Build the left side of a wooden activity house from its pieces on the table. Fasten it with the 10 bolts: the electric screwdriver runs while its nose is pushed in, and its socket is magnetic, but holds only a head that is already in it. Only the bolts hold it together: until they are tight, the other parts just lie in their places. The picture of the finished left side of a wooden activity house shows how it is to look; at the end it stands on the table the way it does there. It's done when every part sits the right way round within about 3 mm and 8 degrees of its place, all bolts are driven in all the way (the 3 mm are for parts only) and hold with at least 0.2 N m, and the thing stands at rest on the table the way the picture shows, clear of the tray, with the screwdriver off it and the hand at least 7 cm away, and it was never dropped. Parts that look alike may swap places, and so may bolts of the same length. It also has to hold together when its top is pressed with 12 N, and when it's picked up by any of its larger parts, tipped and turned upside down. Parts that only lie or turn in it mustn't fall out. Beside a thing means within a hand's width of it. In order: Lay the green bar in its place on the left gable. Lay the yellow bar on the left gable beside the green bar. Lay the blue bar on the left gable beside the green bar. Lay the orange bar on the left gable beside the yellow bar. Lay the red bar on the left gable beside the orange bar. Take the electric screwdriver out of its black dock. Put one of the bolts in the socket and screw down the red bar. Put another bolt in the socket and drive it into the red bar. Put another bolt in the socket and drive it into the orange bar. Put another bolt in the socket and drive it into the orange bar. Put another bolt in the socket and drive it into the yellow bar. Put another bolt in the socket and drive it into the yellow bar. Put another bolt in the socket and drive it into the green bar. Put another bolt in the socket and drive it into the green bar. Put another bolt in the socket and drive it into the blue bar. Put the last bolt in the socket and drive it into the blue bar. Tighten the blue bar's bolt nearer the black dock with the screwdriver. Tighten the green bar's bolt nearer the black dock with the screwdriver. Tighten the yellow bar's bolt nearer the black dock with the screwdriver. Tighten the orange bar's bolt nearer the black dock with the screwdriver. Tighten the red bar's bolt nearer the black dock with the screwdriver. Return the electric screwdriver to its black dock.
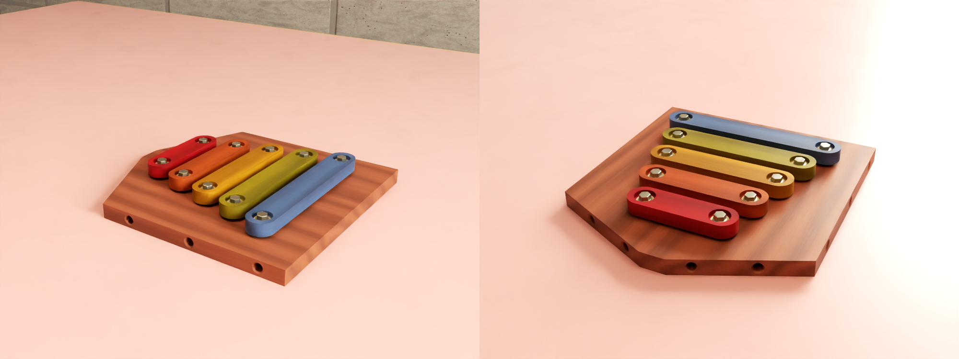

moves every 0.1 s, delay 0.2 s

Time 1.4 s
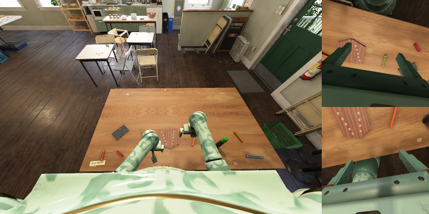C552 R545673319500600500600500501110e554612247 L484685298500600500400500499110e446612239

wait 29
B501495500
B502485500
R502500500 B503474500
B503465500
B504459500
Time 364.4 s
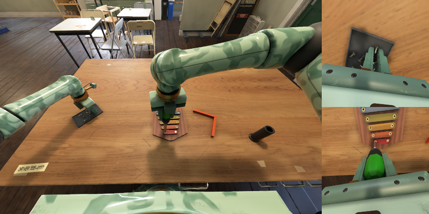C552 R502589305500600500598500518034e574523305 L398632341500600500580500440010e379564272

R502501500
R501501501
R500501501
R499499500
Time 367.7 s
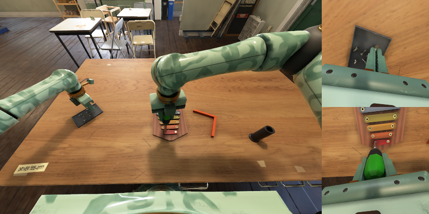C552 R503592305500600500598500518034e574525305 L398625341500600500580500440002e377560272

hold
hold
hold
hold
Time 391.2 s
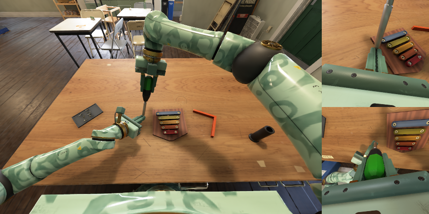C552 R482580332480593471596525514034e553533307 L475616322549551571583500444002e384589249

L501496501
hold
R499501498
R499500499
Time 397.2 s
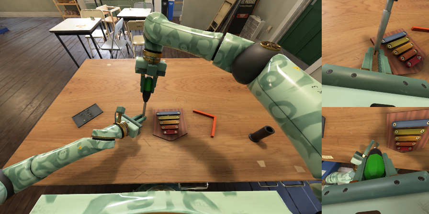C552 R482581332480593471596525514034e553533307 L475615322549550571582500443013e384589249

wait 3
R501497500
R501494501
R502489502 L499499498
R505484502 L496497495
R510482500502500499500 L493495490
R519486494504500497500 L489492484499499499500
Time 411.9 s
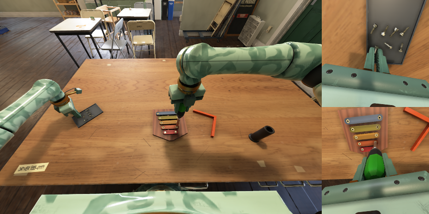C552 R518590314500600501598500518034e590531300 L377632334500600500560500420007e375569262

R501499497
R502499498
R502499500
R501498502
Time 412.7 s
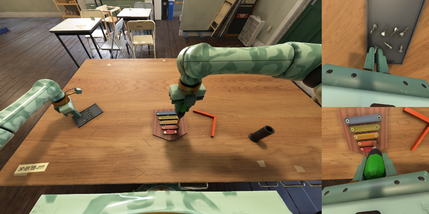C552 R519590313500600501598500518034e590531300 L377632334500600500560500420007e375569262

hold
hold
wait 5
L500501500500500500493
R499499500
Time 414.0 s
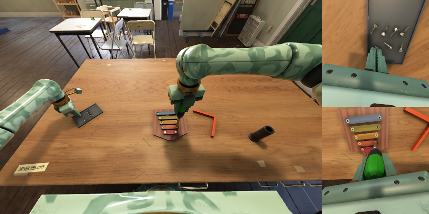C552 R518591313500600501598500518034e589531300 L377632334500600500560500420002e375569262

R500503500 L500499499
R499502499 L500497499
R500502499 L500492500
L500485500
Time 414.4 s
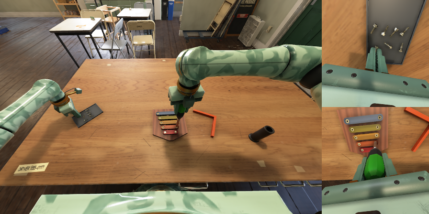C552 R518592314500600501598500518034e589532300 L377632334500600500560500420002e375569262

L500483500
L501485500
L500490500
L500495499
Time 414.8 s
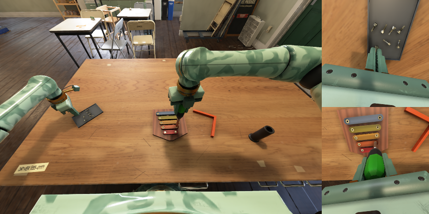C552 R518592314500600501598500518034e590532300 L377627334500600500560500420002e374567262

hold
hold
hold
hold
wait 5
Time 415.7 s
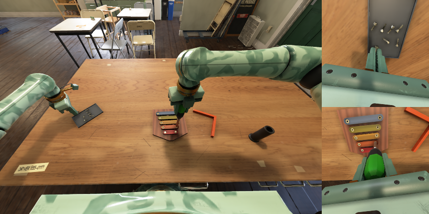C552 R518592314500600501598500518034e590532300 L377625334500600500560500420002e373566262

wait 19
L501499500501501500500
L506499499501507499500
L512499497502516499500
L521498494505528498500
R500501499 L529498492507539498500
L534498491508546498500
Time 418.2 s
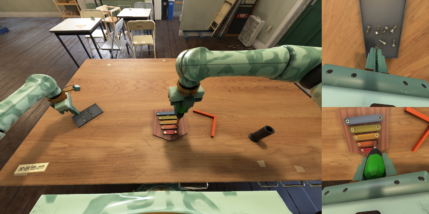C552 R518592314500600501598500518034e590532300 L380625333501600502547502412002e373566260

L537498490509549499500e497506484
L538498490511549500500
L538497490511550501500
L538497491512550503500
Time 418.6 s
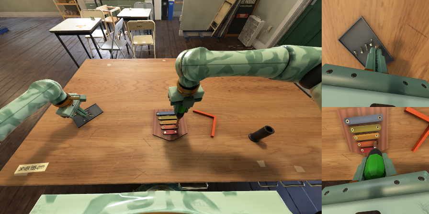C552 R518592314500600501598500518034e589532300 L394624329507599512483513402002e370568254

L537497491513549504500
L538497490514548505500
L537496490515547507500
R500502499 L538496490516548508500
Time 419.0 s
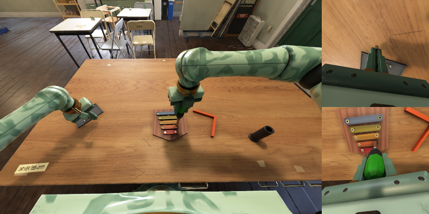C552 R518592314500600501598500518034e589532300 L410623325515596522424525441002e370570249

R500503499 L538497490516547509500e503510493
R500504500 L537497490517546511500
R500504500 L536497490519546512500
L536497490520546513500
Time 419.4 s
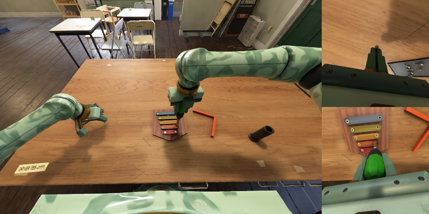C552 R518593314500600501598500518034e589532300 L425622321522592532402520508002e370572246

R500503500 L537497490520544514500
L538497490521544516500
L537496490521543517500
R500502499 L538496491522542518500
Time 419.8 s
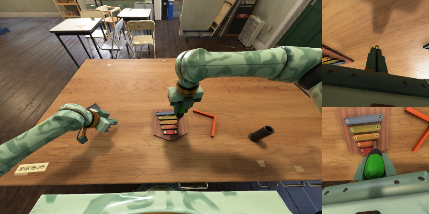C552 R518593314500600501598500518034e589532301 L440621317528586542427491568002e372576245

L537497491523541519500
R500502498 L537497490524540520500
L537495489525539521500
R501502499 L537495489525538521500
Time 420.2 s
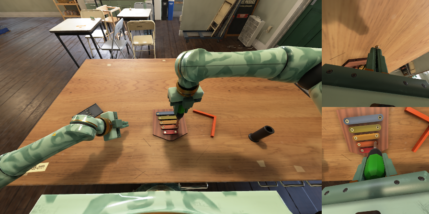C552 R518593314500600501598500518034e589532301 L456620313534580550484452586002e376581246

L537496490526537523500
R502502500 L538496490527536524500
L538496490527535525500
R501502500 L537496490527534525500
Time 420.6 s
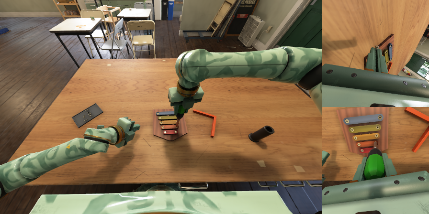C552 R518593314500600501598500518034e590533300 L472618309539571558545430555002e382586250

R500502501 L537496490528533526500
R499502500 L537496489529531527500
L537496489529530528500
R499502499 L536497490528527528500
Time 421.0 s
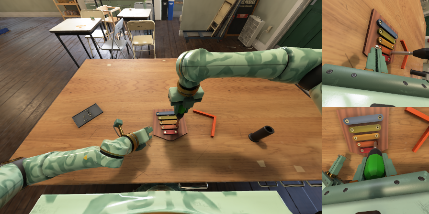C552 R518593314500600500598500518034e590533300 L487616305544561565583444497002e390591257

R499502499 L534499493526524526500
L529504500520518519500
R500501498 L523510507513512513500
R501501498 L516514512506506506500
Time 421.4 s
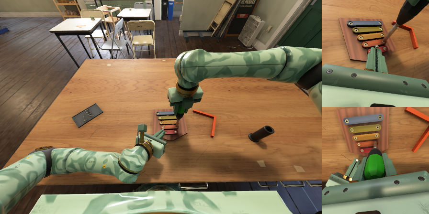C552 R518593314500600501598499518034e589532301 L502616301548552571586489450002e402594266

R502502498 L511516513502502502500
R502502499 L507515509
R502502500 L504512505
R501502500 L501508502
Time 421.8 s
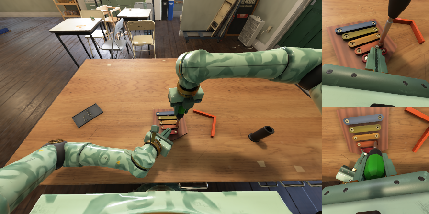C552 R518593313499600502598500518034e590533300 L508622306549550571582500443002e409593272

R500502500 L500506501
L500504500
L500504499
R500502500
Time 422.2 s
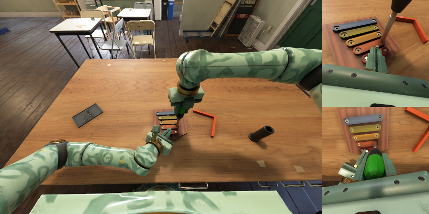C552 R518593314499600501598500518034e590533300 L509625307549550572582500443002e410594272

hold
hold
hold
hold
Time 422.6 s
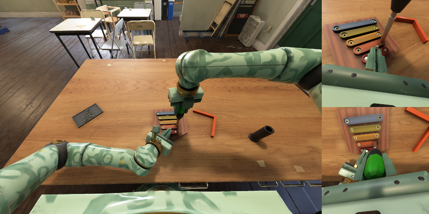C552 R518594314500600501598500518034e590533300 L509625307549549572583500444002e410594272

hold
hold
hold
hold
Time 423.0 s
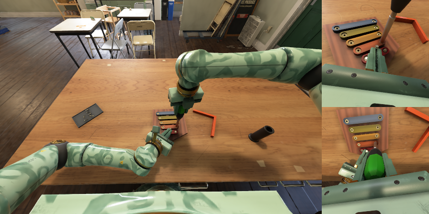C552 R518594314500600501598500518034e589533300 L509625307549549572583500444002e410594272

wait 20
R500500500
R500498500
R500495500
R500491500
R499483500
R497478501499500500500e498490500
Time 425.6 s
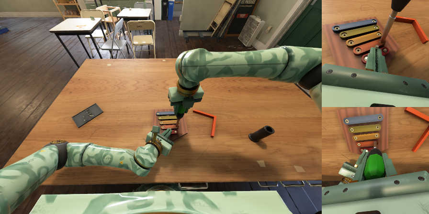C552 R518593314500600501598500518034e589532300 L509625307549549572583500444002e410594271

R491476507498500502500 L499502499
R483478512495500503500 L498499498
R473480518493500504500 L496492495
R465482523492500506500 L492485494
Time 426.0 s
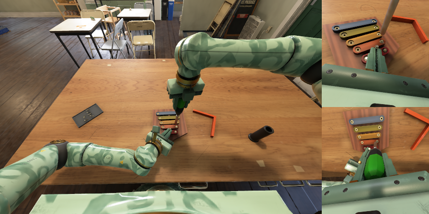C552 R516585316498600498598502518034e588529301 L508625307549550572582500443002e409594272

R461484526491500507500 L484483497
R460485527491500507500 L476485502
R460486527491500507500 L469489511
R461486526491500507500 L464493519
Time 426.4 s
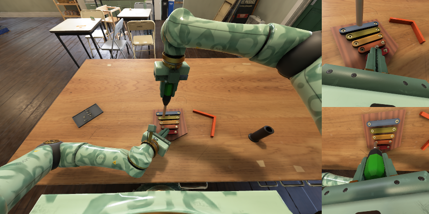C552 R501578325490598485598512517034e575527305 L504620306549550571582500443002e406592271

R466488522492500506500 L460495523
R473492517494500505500 L460495524
R483497508 L463495523
R492502502499500501500 L467496521
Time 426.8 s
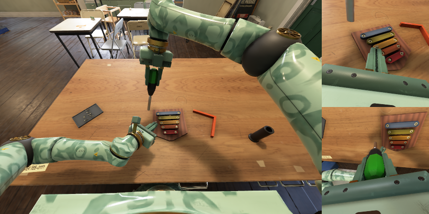C552 R487573335482594472596523515034e556527307 L489617313549550571582500443002e392582270

R498504500 L475497516
R499503499 L483498510
L491499505
hold
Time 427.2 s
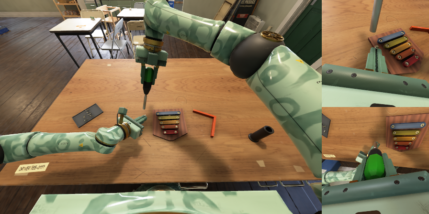C552 R483574337480593470596525515034e549528306 L476616322549550571582500443002e381572268

hold
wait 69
R500499499
R500500497
R500503495
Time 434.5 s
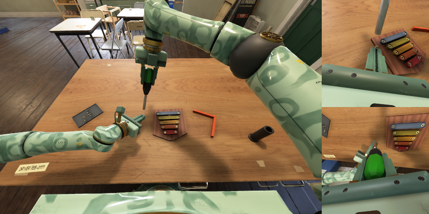C552 R483574337480593470596525515034e549529306 L475615322549550571583500444002e379571267

R500506494
R499507493
R499507493
R499506493
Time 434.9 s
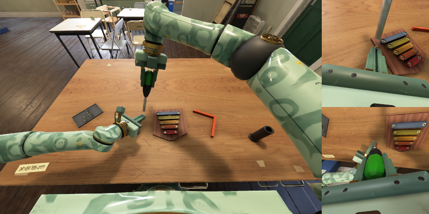C552 R483576335480593471596525515034e550530307 L475615322549550571583500444002e379571267

R499506495 L500499499
R499505497500500501500
R499504497 L500499499
R499505497
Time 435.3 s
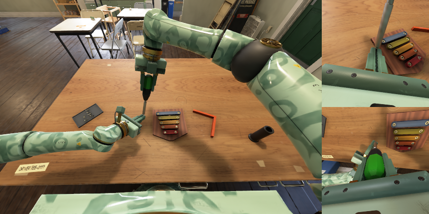C552 R482579333480593470596525515034e552532307 L475616322549550571583500444002e379571267

R498506497
R498507497
R499506497
R499505497
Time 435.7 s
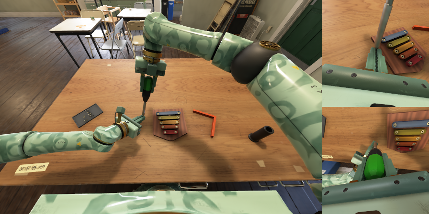C552 R482581333480593471596526515034e552533307 L475616322549551571583500444002e379570267

hold
hold
R499501498
R500499499
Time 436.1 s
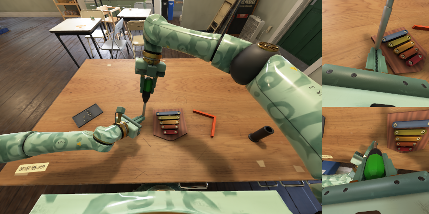C552 R482582332480593470595526515034e552534307 L475616322548551571583500444002e379570267

R500497499
R501497500
R500497500
R500497500
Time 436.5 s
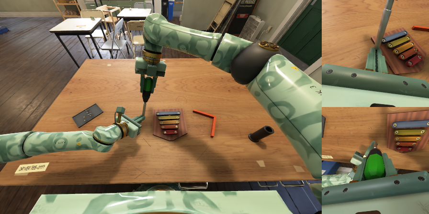C552 R482581333480593471596525515034e552533307 L475616322549551571583500444002e379570267

hold
hold
hold
hold
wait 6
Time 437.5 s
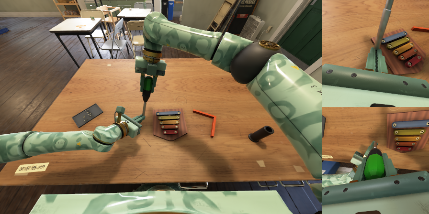C552 R482581333480593470596525515034e552533307 L475615322549550571583500444002e379570267

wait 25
L501500500500500500514
L501500500500500500510
hold
hold
hold
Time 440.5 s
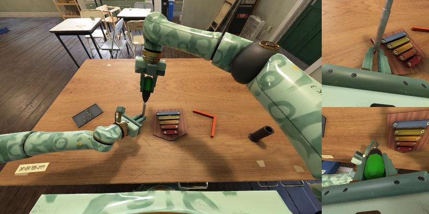C552 R482581333480593470595526515034e552533307 L475616322549550571583500444012e380571268

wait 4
R501494500
R502490502 L499499498
R505484503 L497497494
R508483500502500499500 L494495490
R513487491506500496500 L488493484499499499500
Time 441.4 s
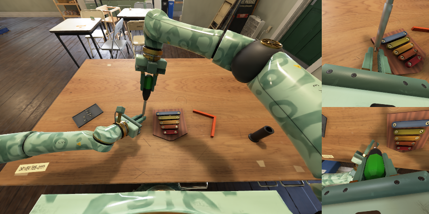C552 R482579333480593470595526515034e552532307 L475615322549550571583500444012e379571267

R519495480509500494500 L482492482496497496496
R525502469512500492500 L477493486489491490500
R528507463513501491500 L473496493481485485500
R528510463513500491500 L469501501474478480500
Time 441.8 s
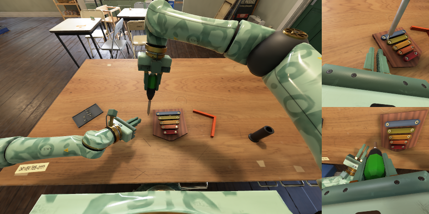C552 R488575329485597480597518517034e559527307 L469613316549551571584494446007e375568262

R524509468511500492500 L465503507470472476500
R516508478508500494500e510496498 L464504509468469475500e488478491
R508507488504500496500 L464503509469468476500
R503507495 L465503510470466478500
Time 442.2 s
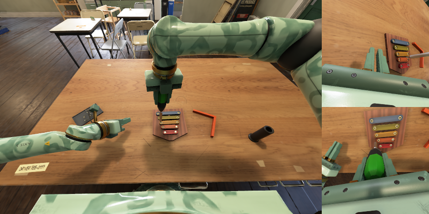C552 R499579315497600499598503518034e572522305 L455613317543564564588454487007e368561255

R501505498 L465503510471464480500
R501503499 L465504508472463481500
R501501500 L464503508473461482500
R500500500 L463503508473459484500
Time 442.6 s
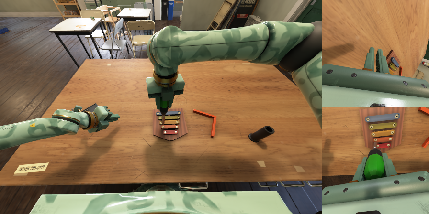C552 R500582313500600501598500518034e572523305 L441614321536577553560437550007e364553252

L464502508475459485500
L465502508476458487500
L465502508477457489500
L465502508478456490500
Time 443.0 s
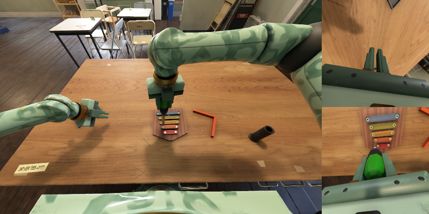C552 R500583313500600501598500518034e573523305 L425616325527587541503457590007e363549251

L464502508479454492500
L464502508481453494500e503496512
L465502508482453496500
L464502509483452497500
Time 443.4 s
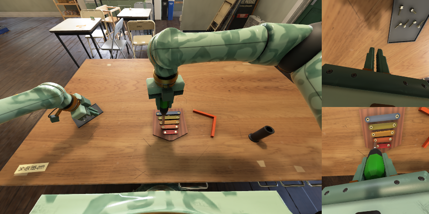C552 R500583313500600501598500518034e573523305 L411617328518595526441489580007e364548253

L465502508484452499500
L464502508486452501500
L466501508488454503500
L472502506490462504500
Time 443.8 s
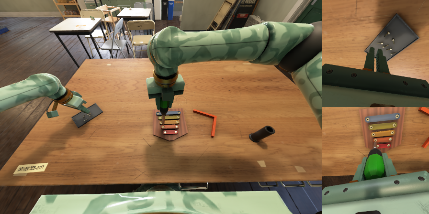C552 R500582313500600501598500518034e573523305 L396617332508599511403505524007e366547259

L480504503493472503500
L489505501496484502500
L495505500499493502500
L499505500
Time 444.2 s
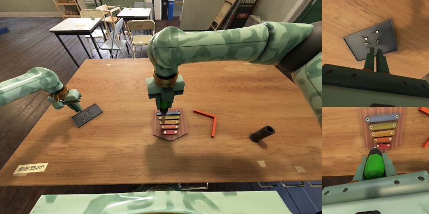C552 R500582313500600501598500518034e573523305 L385619334501600500403501474007e369547265

hold
L500501500
hold
hold
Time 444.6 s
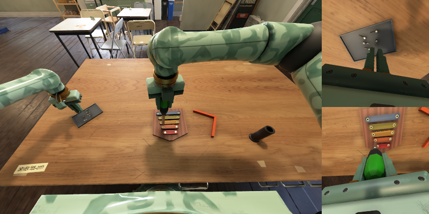C552 R500582313500600501598500518034e573523305 L384621334500600500404500471007e369548266

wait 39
R500498500
R500497502501500500500
R500497503
R500498503
R500500501
hold
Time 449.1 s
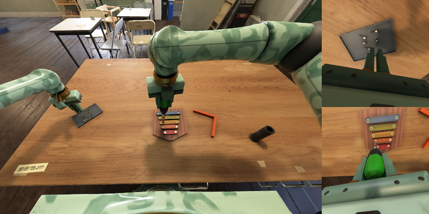C552 R500582313500600501598500518034e572523305 L385621334500600500404500471007e369548266

hold
R500498499
hold
hold
hold
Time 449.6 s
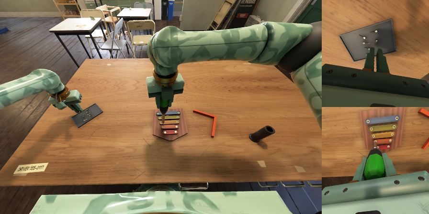C552 R500582314500600501598500518034e572523305 L385621334500600500404500471007e369548266

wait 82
R500499499 L500500499
R500501498 L500504499
R500505497 L500509499
R500509497 L499514499
R501512497 L499517499
R501511497 L500516499
